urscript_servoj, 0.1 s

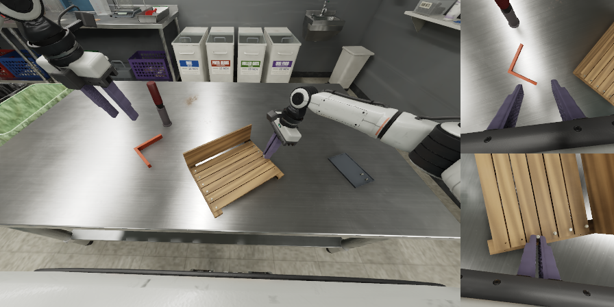R joints 77 29 -88 68 95 -76 -67, 549 -139 36, -6 24 -97, 97 24 0, 6. L joints 99 60 -81 96 91 -95 26, 514 329 255, 20 -4 -98, -17 -98 1, 56. Torso joints 329. Base. Head 2 51. Camera 146 2 532, 63 2 -78, 3 -100 0
servoj([1.3508, 0.5119, -1.5427, 1.1942, 1.6573, -1.3202, -1.1710]) # right
rq_move(243) # right
servoj([1.7263, 1.0414, -1.4159, 1.6718, 1.5905, -1.6620, 0.4616]) # left
rq_move(143) # left
set_torso([0.329])
set_base([0.000, 0.000, 0.0000])
set_head([0.0292, 0.8877])

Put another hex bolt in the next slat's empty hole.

servoj([1.3480, 0.5066, -1.5423, 1.1819, 1.6573, -1.3174, -1.1782]) # right
rq_move(255) # right
set_base([0.000, 0.000, 0.0001])
set_head([0.0275, 0.8877])
